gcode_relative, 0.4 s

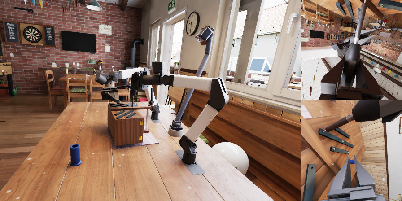R 399 0 242, -4 90 -44, 12 44 89, 14. L 314 4 321, 67 -73 -14, 74 68 -1, 34. Camera 474 923 483, -28 -93 -24, -96 27 7

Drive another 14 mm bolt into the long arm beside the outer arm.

T1 G91 G1 X0.0 Y0.0 Z0.0 A0.0 B0.0 C0.0 S14.8
T2 G91 G1 X-2.9 Y3.7 Z0.0 A0.5 B0.1 C0.0 S22.7
